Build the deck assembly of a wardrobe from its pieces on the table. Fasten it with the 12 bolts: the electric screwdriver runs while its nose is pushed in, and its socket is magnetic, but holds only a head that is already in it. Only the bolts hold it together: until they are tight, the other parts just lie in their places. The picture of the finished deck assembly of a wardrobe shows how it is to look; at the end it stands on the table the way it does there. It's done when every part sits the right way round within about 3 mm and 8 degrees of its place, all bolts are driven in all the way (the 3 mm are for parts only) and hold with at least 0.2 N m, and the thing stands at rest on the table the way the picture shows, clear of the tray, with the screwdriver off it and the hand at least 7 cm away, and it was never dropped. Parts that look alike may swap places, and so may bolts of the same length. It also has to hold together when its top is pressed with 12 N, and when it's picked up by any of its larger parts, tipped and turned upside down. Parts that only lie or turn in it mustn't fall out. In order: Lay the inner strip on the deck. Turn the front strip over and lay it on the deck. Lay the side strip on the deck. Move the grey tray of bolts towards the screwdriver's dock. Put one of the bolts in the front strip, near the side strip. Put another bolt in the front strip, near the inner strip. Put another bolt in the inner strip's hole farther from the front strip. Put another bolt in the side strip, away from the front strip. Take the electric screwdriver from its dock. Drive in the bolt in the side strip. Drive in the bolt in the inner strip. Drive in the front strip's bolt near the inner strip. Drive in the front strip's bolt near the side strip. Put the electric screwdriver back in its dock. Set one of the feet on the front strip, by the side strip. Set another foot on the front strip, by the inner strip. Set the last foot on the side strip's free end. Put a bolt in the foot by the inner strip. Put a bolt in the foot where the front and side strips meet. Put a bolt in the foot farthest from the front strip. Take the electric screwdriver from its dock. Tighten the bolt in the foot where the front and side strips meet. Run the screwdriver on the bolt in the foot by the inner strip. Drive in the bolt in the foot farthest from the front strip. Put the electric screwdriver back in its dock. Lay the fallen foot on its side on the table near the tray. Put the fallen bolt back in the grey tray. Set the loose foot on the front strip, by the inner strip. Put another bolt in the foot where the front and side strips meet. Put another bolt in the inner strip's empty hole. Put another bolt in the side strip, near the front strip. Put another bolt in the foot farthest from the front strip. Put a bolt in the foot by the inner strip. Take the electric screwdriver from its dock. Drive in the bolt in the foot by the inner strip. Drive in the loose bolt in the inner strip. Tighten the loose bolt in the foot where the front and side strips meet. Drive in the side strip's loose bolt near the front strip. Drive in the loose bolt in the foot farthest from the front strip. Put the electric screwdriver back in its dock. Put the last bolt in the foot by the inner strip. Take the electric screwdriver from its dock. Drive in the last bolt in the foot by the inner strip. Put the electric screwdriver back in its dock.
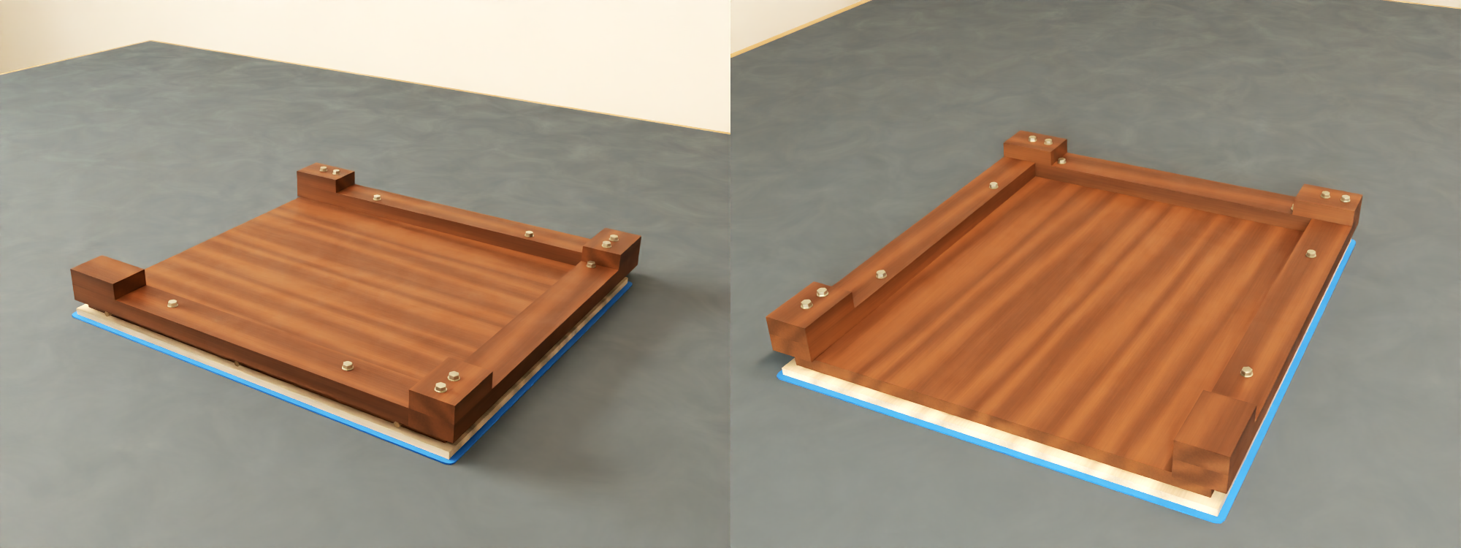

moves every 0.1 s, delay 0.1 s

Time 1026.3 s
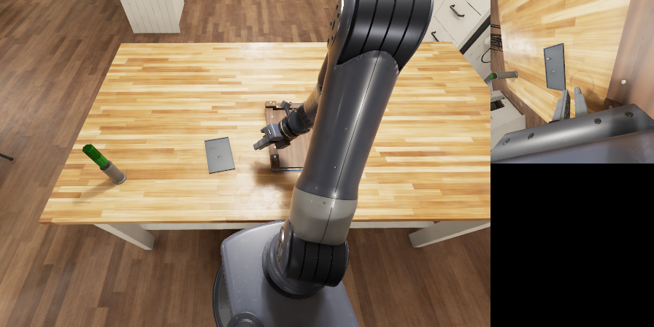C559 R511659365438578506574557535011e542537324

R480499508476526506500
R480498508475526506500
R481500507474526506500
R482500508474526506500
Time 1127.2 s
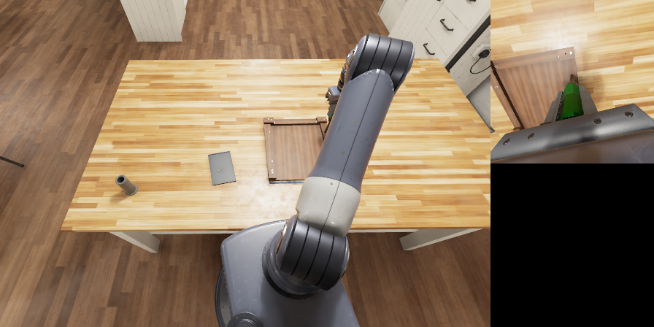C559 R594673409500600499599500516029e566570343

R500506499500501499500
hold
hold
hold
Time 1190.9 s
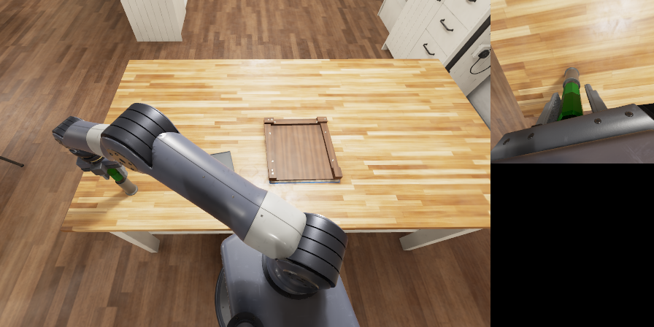C559 R394676341500600499599501516049e461579308

R502476499
R500466500
R500461500
R503461500
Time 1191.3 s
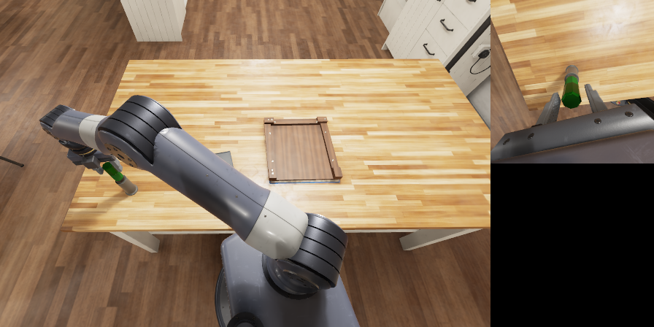C559 R394663341499600499599501516049e464572306

R508465501
R516474504500501499500
R524482507
R535490511
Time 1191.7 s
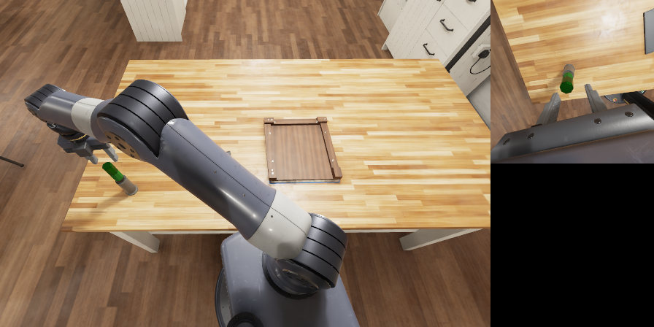C559 R400651343500600500599500515049e470564305

R545498513500499500494
R547506513500495497500
R545512512500490494492
R542519509501483490500
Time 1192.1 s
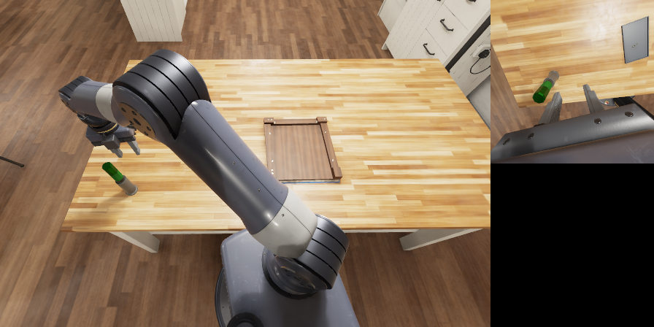C559 R416652348503600500598498520039e478556307

R540524507501477486494
R537528505500472483500
R536531506499468481495
R535530505498467480500
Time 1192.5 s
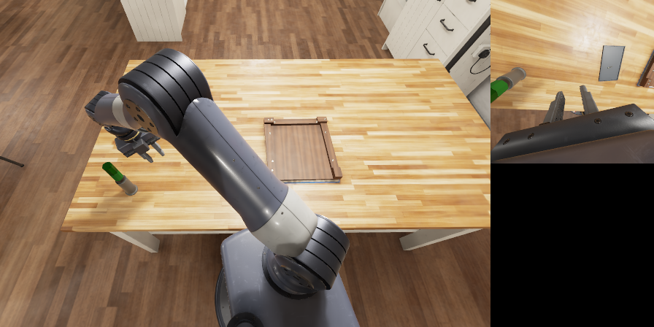C559 R434664352523597505581478554028e478557309

R533528505496467480495
R533529505494467480500
R532531505493468480495
R531529505492469480500
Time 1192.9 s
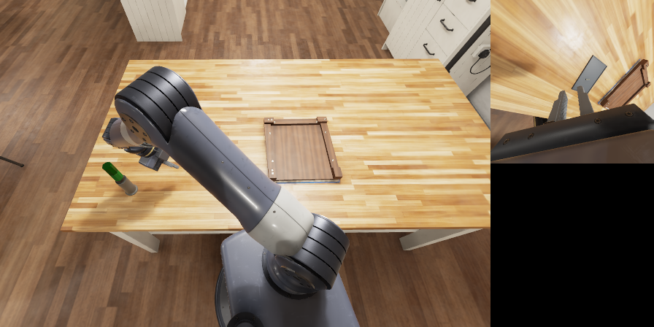C559 R448677354546587515536466587018e472565312

R531528504491469479495
R530526504490470479500
R530526503489471478500
R527524503489473480500
